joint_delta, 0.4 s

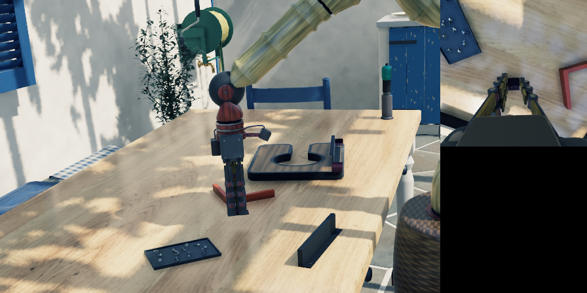R joints -17 2 40 87 0 51 -6, 544 159 50, -1 0 -100, 39 -92 0, 28. Torso joints 27. Base. Camera 20 1516 591, 36 -89 -26, -93 -36 -8

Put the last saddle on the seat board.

R508494498503504503509472
